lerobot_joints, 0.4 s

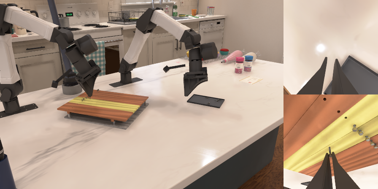R joints 51 2 114 38 82 -33, 282 -32 839, 17 42 -89, -98 11 -14, 6. L joints -16 31 86 47 67 22, 491 336 808, 36 -30 -88, -48 75 -45, 13. Camera 1176 -420 1209, -75 55 -37, 60 80 -3
{"right_j1.pos": 50.7, "right_j2.pos": 1.5, "right_j3.pos": 114.3, "right_j4.pos": 38.3, "right_j5.pos": 82.3, "right_j6.pos": -33.2, "right_grip.pos": 8, "left_j1.pos": -15.6, "left_j2.pos": 30.6, "left_j3.pos": 86.4, "left_j4.pos": 46.5, "left_j5.pos": 67.2, "left_j6.pos": 22.1, "left_grip.pos": 17}

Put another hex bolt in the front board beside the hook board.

{"right_j1.pos": 48.1, "right_j2.pos": -1.2, "right_j3.pos": 116.1, "right_j4.pos": 46.5, "right_j5.pos": 78.9, "right_j6.pos": -30.5, "right_grip.pos": 0, "left_j1.pos": -16.9, "left_j2.pos": 39.6, "left_j3.pos": 70.1, "left_j4.pos": 52.6, "left_j5.pos": 82.0, "left_j6.pos": 9.8, "left_grip.pos": 17}
